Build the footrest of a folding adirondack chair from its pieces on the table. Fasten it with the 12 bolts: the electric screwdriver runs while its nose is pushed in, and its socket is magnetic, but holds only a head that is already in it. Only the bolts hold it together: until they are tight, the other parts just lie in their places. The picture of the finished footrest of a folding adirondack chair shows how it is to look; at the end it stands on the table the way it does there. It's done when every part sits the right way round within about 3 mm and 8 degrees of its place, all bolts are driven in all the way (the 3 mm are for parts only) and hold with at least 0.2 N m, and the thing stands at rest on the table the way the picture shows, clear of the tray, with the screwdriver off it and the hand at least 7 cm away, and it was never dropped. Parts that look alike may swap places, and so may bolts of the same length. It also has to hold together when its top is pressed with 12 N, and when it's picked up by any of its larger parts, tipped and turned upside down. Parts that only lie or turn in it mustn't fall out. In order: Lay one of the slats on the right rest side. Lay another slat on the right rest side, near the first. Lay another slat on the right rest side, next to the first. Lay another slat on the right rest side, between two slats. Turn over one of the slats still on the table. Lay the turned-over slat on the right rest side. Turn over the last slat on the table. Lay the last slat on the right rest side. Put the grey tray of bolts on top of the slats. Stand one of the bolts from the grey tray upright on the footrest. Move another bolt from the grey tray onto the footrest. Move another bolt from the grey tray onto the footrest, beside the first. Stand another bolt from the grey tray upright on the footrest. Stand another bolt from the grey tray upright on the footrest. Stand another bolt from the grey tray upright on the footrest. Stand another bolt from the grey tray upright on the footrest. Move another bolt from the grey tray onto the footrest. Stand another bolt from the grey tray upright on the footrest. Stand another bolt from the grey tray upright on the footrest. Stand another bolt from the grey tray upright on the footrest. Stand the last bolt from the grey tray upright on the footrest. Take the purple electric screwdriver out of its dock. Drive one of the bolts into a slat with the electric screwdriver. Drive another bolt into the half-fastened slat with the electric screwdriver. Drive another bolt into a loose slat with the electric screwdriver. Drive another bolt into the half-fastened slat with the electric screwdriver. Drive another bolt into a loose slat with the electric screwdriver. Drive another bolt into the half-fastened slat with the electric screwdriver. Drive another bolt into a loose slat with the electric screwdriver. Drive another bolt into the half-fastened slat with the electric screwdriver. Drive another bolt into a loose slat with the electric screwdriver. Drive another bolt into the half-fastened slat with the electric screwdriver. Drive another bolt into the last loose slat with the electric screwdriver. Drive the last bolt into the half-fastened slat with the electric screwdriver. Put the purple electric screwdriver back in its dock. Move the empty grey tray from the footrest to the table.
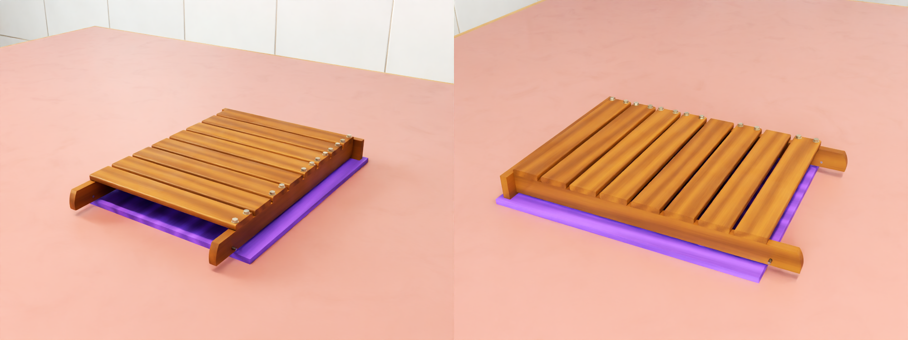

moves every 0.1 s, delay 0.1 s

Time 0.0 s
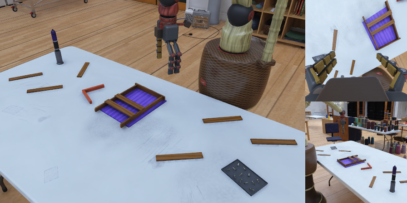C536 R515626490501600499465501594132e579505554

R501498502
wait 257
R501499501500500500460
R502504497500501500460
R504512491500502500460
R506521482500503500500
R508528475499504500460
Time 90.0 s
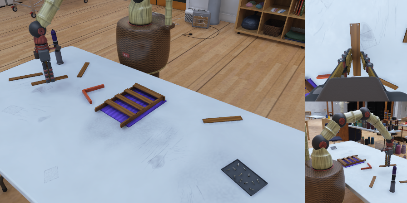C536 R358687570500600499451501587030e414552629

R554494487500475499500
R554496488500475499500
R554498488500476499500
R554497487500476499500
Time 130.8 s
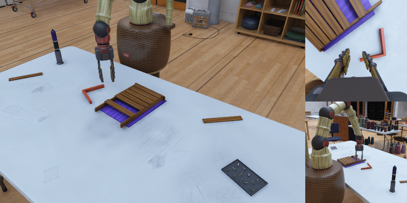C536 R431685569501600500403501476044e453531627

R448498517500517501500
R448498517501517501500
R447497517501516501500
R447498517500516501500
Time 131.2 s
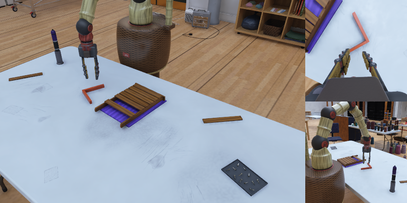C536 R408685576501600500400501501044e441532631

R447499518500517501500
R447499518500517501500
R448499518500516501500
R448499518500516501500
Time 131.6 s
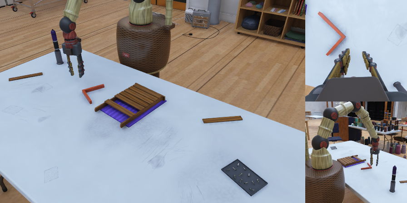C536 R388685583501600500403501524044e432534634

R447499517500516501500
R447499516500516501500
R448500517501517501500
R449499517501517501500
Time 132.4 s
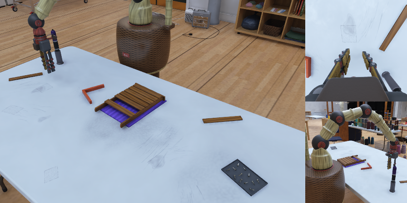C536 R342685598502600500426501567044e408546643

R448499516500516501500
R448499516500516501500
R449500516500516502500
R453502514500515502500
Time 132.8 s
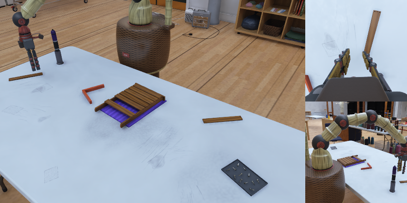C536 R316686606501600499448501585044e393559649

R459504512500513501500
R472507508500509501500
R486510505500505501500
R496506502
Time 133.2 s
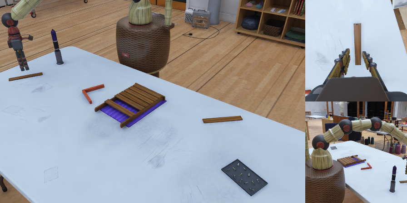C536 R303690610501600499461501592044e386571651

R501501501
hold
hold
hold
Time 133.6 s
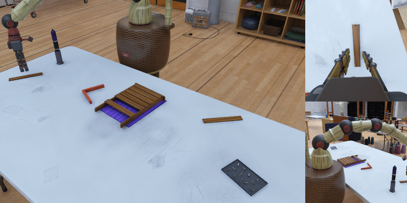C536 R303690610501600499461501592044e386571651

hold
hold
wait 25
R504499502
R511501505
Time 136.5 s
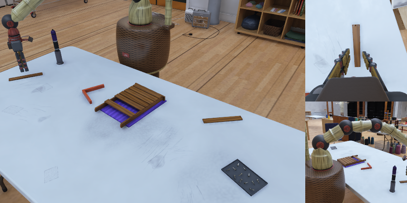C536 R303691610501600499461501592044e386571651

R519504510
R528507514
R535511517
R535514517
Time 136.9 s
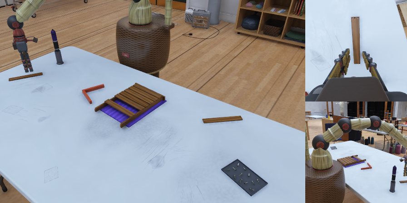C536 R310693614500600499461501592044e389565652

R530515515
R521514511
R514511506
R507508503
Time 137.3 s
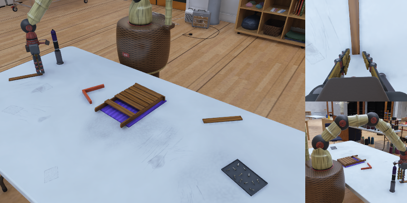C536 R323701620500600499461501592044e393560654

R504507502
R502504501
R501502500
R501500500
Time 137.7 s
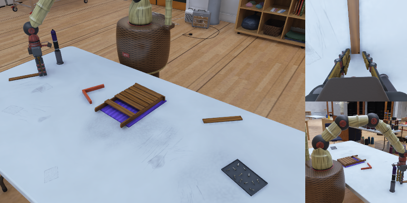C536 R324704621501600499461501592044e392561654

hold
R501500500500501501490
R501500500500501501490
R501500500500500501484
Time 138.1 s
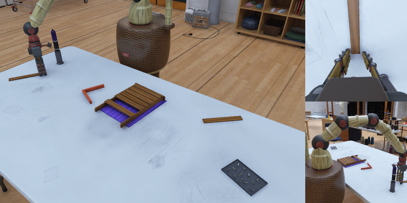C536 R324704621501600499461501592044e392562654

hold
hold
hold
hold
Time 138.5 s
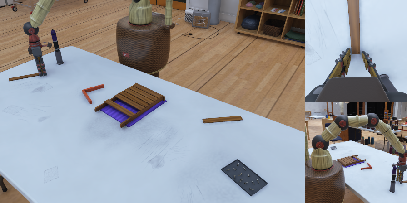C536 R324704620501600499461501592031e392562654

hold
hold
R501500502500500500497
hold
hold
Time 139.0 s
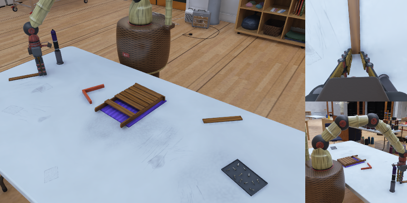C536 R324704620501600499461501592030e392562654

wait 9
R501497501
R501493501501500500500
R501485500
R502478499
R502470500501498497500
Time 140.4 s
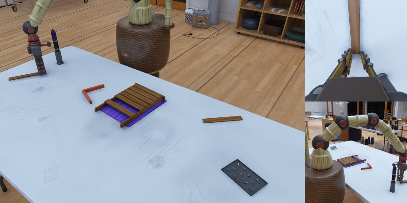C536 R324702621501600500461501592030e393560654

R500463501503495494500
R498460501505491491500
R500463502507486487500
R501467503510482485500
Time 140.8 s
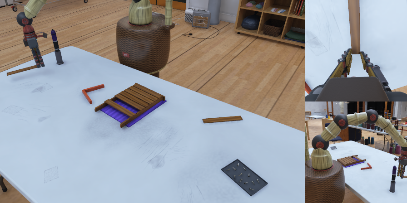C536 R324688621508600504455500589030e394555654

R500469504512480484500
R501469504513479485500
R502469504514479486500
R503471504515479488500
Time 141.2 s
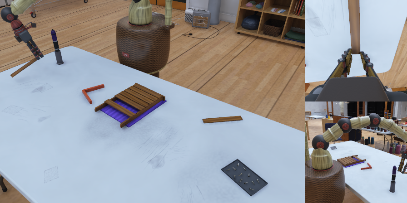C536 R323674622526593525431500572030e389563649

R503474505516479489500
R504477505516478491500
R504479505517478492500
R505480504518478494500
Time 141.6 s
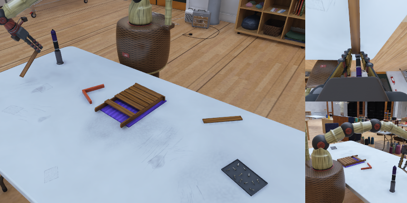C536 R323662624527578556410500543030e390575638

R506481504518478495500
R507480505518478496500
R506481505519478498500
R506486504520479499500
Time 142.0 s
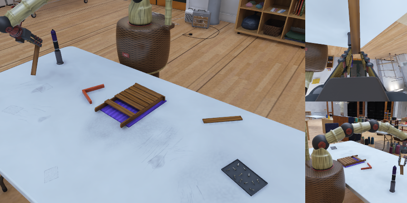C536 R324655626509558581401499512030e397573629

R506492503521480500500
R505497504522481502500
R506500505522481504500
R507503505522482505500
